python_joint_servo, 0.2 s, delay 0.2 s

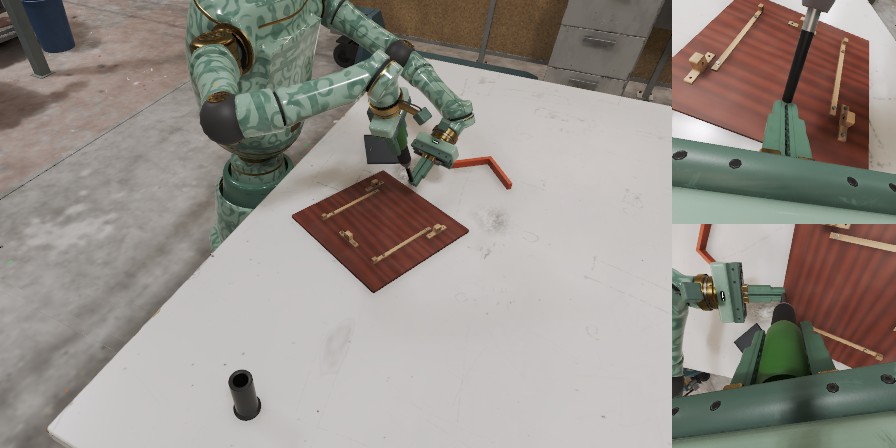R joints 109 55 -84 101 134 -90 73, 550 -205 216, 12 43 -89, 2 -90 -43, 36. L joints 80 2 -74 46 141 -75 121, 575 -120 59, -23 -82 -53, -96 26 1, 2. Torso joints 217. Base. Camera 815 -1074 792, -32 66 -68, 90 44 0
right.servo_j([1.894, 0.959, -1.467, 1.760, 2.331, -1.569, 1.275])
right.gripper.move(0.036)
left.servo_j([1.395, 0.033, -1.296, 0.803, 2.466, -1.310, 2.107])
left.gripper.move(0.002)
torso.move(0.217)
base.move(0.000, 0.000, 0.000)

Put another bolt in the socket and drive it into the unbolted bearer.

right.servo_j([1.879, 0.955, -1.469, 1.766, 2.313, -1.551, 1.273])
right.gripper.move(0.001)
left.servo_j([1.396, 0.034, -1.295, 0.806, 2.468, -1.310, 2.108])
left.gripper.move(0.000)
